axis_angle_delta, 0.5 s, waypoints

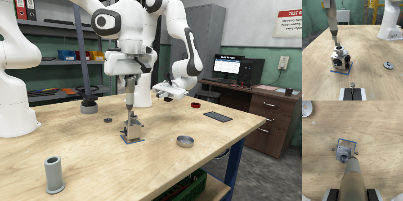R 447 -13 258, 0 0 -100, 0 -100 0, 37. L 372 223 156, 0 -98 -22, -100 0 0, 2. Camera 1004 -402 389, -71 64 -28, 66 75 5

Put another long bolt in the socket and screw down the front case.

right position: -0.1 -0.1 -0.3; rotation: 0.88 -0.22 -0.42 0.2; gripper: 0.0
left position: -0.7 -5.1 0.7; rotation: -1.00 0.01 0.03 9.2; gripper: 0.0
